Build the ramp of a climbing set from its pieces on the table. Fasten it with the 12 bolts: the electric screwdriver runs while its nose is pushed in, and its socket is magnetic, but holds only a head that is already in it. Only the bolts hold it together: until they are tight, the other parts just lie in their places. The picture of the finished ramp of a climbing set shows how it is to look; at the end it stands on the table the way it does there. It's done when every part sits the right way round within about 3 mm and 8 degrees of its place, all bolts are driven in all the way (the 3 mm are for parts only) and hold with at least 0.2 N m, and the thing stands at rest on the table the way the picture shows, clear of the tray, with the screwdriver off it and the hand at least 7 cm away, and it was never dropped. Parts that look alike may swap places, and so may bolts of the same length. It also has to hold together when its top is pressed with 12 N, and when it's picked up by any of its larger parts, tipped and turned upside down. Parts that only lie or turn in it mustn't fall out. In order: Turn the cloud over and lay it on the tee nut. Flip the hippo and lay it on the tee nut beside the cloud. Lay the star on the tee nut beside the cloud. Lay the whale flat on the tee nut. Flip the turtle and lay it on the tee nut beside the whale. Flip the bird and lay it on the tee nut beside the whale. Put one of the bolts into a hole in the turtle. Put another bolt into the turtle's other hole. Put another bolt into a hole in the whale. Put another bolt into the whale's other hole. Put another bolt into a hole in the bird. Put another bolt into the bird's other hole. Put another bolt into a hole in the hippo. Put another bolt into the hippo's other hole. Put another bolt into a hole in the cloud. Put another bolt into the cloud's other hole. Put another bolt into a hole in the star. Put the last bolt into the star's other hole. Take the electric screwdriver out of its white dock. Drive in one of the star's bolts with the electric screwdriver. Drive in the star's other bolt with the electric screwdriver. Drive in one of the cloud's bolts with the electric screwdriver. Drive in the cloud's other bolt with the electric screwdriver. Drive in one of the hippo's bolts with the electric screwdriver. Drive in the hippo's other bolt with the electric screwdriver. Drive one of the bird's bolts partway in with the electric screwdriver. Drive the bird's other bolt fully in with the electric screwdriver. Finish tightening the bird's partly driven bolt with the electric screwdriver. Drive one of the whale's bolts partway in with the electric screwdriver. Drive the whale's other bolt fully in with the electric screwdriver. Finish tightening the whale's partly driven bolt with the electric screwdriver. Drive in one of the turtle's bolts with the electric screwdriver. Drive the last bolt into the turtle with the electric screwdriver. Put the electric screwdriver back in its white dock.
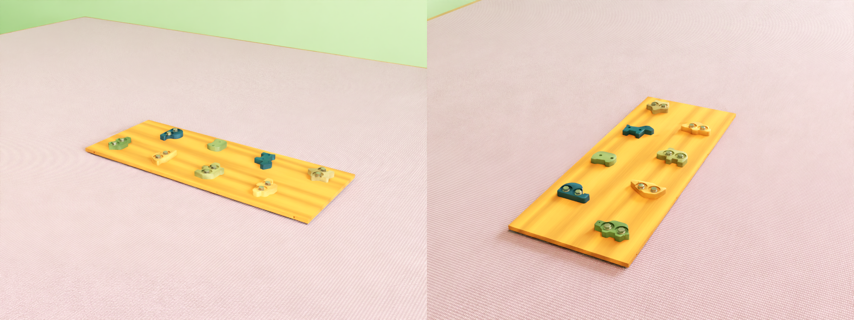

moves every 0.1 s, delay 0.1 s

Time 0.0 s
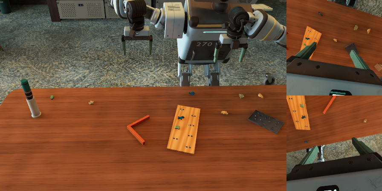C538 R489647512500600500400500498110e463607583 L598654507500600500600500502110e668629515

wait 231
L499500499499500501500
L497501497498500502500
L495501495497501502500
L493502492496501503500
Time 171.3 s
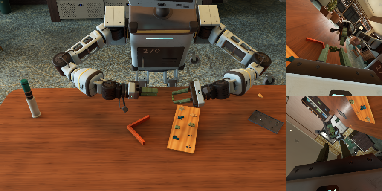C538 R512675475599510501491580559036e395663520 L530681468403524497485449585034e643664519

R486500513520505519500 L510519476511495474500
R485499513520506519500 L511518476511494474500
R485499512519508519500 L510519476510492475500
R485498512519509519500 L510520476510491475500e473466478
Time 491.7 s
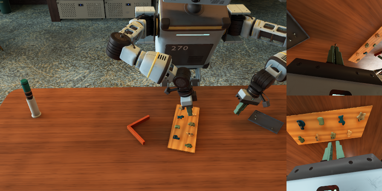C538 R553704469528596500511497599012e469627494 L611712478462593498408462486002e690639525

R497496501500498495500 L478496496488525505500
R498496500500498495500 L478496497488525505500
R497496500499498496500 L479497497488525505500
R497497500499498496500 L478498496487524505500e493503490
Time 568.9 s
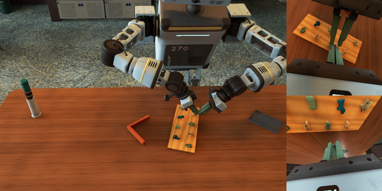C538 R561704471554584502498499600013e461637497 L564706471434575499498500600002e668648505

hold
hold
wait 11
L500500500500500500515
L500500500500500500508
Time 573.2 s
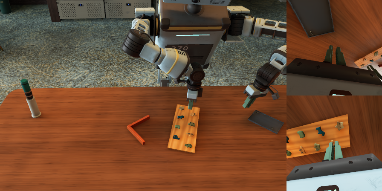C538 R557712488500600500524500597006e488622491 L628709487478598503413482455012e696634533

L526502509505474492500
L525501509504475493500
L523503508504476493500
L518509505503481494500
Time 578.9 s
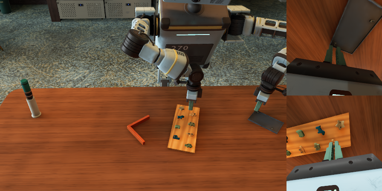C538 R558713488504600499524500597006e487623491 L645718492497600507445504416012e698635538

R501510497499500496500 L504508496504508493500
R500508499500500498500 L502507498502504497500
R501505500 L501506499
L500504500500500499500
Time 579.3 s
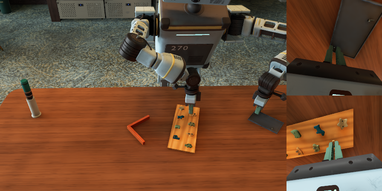C538 R558718486510599498524500597006e485626490 L647721490509599512437515424012e694635531

R500502500 L500502500
R500502500 L500501500
L500501500
hold
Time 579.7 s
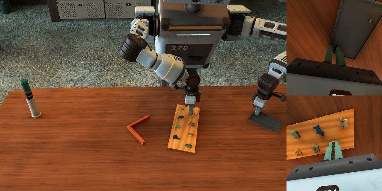C538 R558719486510599498524500597006e485627490 L647723490510599512437516424012e694636530

R500501500
hold
hold
hold
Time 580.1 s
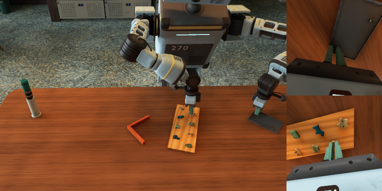C538 R558719486510599498524500597006e485627490 L647723490510599512437516424012e694636530

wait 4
R500502500
R500503500
hold
hold
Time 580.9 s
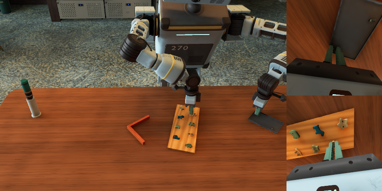C538 R558719486510599498524500597006e485627490 L647723490510599512437516424012e694636530

hold
R500504500
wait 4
R500503500
hold
R499502500
R499500500
hold
hold
hold
R500501500
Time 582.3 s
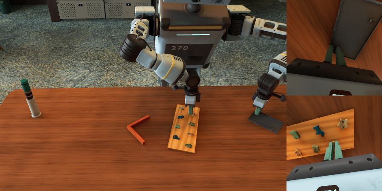C538 R558719486510599498524500597006e485627490 L647723490510599512437516424012e694636530

R500502500
hold
hold
hold
hold
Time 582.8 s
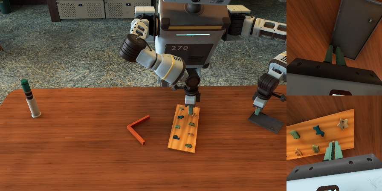C538 R558719486510599498524500597006e485627490 L647723490510599512437516424012e694636530

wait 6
R500501500
hold
R500500500
hold
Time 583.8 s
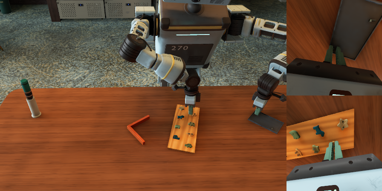C538 R558719486510599498524500597006e485627490 L647723490510599512437516424012e694636530

hold
R500501500
hold
R500502500
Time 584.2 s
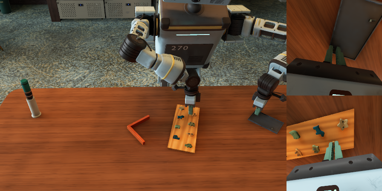C538 R558719486510599498524500597006e485627490 L647723490510599512437516424012e694636530

hold
hold
hold
hold
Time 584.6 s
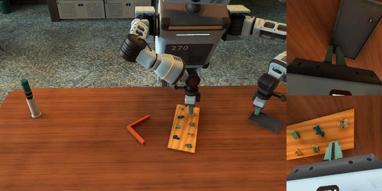C538 R558719486510599498524500597006e485627490 L647723490510599512437516424012e694636530

hold
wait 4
R501501500
hold
R501500500
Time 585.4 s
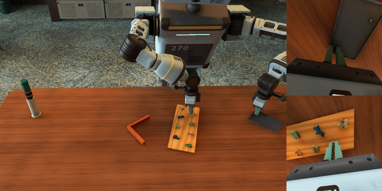C538 R558719486510599498524500597006e485627490 L647723490510599512437516424011e694636530

hold
R500500501
hold
R500501500
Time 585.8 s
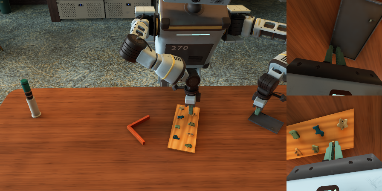C538 R558719487510599498524500597006e485627490 L647723490510599512437516424011e694636530

R500502500
hold
hold
hold
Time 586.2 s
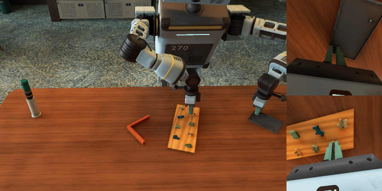C538 R558719487510599498524500597006e485627490 L647723490510599512437516424012e694636530

hold
hold
hold
hold
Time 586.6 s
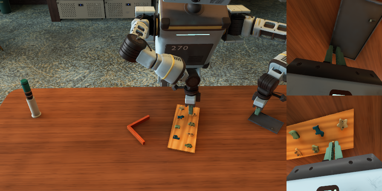C538 R558719487510599498524500597006e485627490 L647723490510599512437516424012e694636530

hold
hold
hold
hold
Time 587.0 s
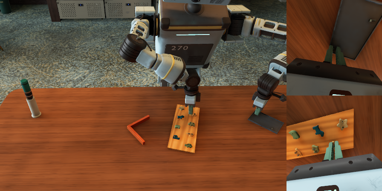C538 R558719487510599498524500597006e485627490 L647723490510599512437516424012e694636530

R500501500
hold
hold
R499501499
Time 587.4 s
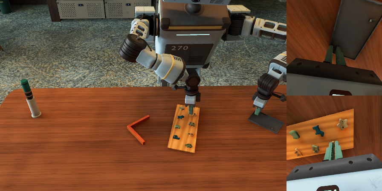C538 R558719487510599498524500597006e485627490 L647723490510599512437516424012e694636530

hold
R499502500
hold
hold
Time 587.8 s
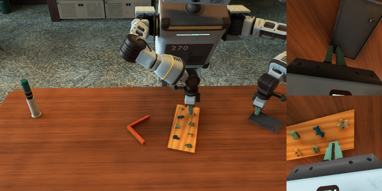C538 R558720487510599498524500597006e485627490 L647723490510599512437516424011e694636530

hold
hold
hold
hold
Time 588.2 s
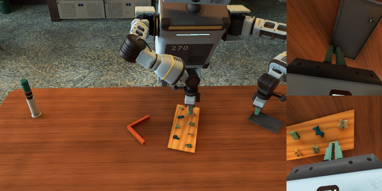C538 R558720487510599498524500597006e485628490 L647723490510599512437516424011e694636530

hold
hold
hold
R500501500
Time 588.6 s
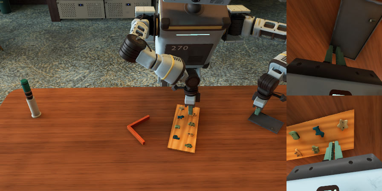C538 R558720487510599498524500597006e485628490 L647723490510599512437516424011e694636530

R500502500
R500502500
R500502500
R500502500
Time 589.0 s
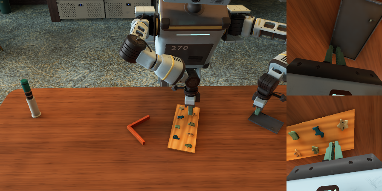C538 R558720487510599498524500597006e485628490 L647723490510599512437516424011e694636530

hold
hold
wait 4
R500500500500500500515 L500500500500500500497
R500500500500500500506
